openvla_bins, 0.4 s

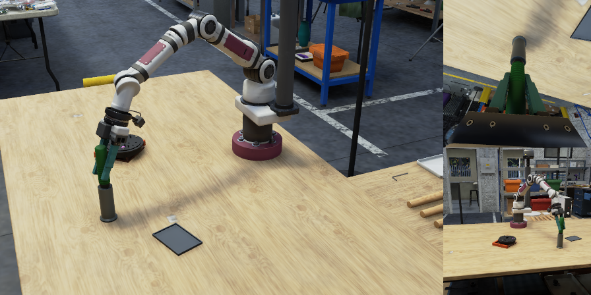R -317 67 1421, -31 94 15, 69 33 -64, 30. Camera 1605, -1 -89 -45

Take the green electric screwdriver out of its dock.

128 124 126 128 128 128 1
